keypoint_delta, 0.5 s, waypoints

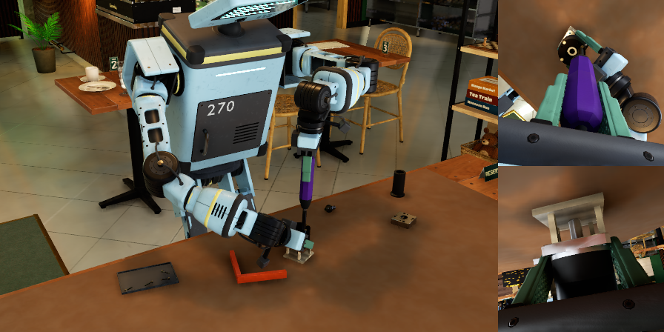R 134 823 1341, 47 57 67, -82 0 57, 60. L 148 606 1320, -2 100 1, -24 0 -97, 32. Camera 870, 0 40 91, 100 1 0

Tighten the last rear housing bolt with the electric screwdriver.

R500502500495500504505500497 L500508499506500503503500492
